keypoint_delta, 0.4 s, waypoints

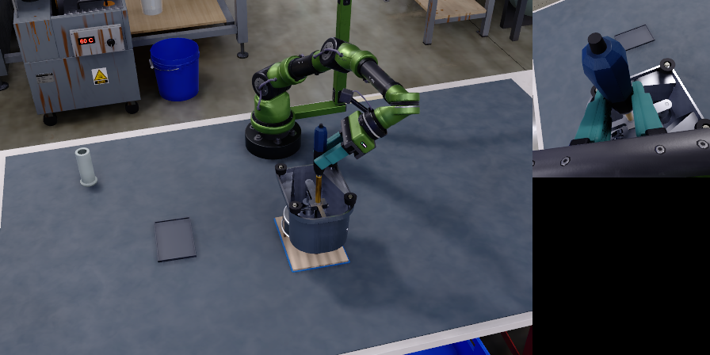R 108 909 1218, -78 63 1, 1 0 100, 28. Camera 1209, -1 62 78, 100 2 0

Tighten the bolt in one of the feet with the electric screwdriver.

R500487499500499527499499472
